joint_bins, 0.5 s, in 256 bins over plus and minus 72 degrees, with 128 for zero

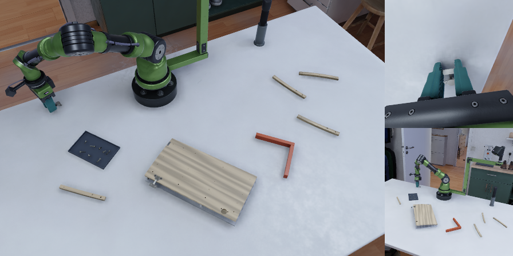R joints 58 49 -60 112 38 63 88, -91 -381 16, 1 0 -100, -95 -32 -1, 22. Camera 854 -260 967, -53 26 -81, 45 90 0

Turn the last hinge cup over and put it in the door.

119 123 122 131 123 132 126 0
